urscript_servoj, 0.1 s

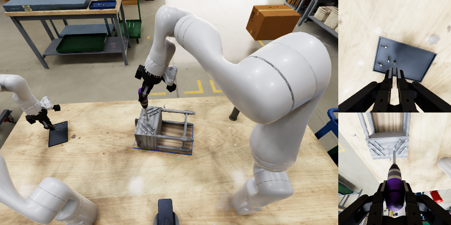R joints 84 24 64 88 -41 70 -119, 410 63 340, 10 37 -92, -97 26 0, 33. L joints -63 58 -55 91 53 60 48, 489 603 54, 0 0 -100, -83 -56 0, 8. Camera -84 -5 821, 63 -4 -77, -7 -100 0
servoj([1.4643, 0.4104, 1.1179, 1.5276, -0.7197, 1.2284, -2.0777]) # right
rq_move(157) # right
servoj([-1.0925, 1.0129, -0.9663, 1.5897, 0.9285, 1.0548, 0.8374]) # left
rq_move(231) # left

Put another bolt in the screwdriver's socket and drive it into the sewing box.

servoj([1.4646, 0.4094, 1.1185, 1.5263, -0.7188, 1.2298, -2.0787]) # right
rq_move(190) # right
servoj([-1.0909, 1.0141, -0.9647, 1.5845, 0.9268, 1.0561, 0.7626]) # left
rq_move(228) # left
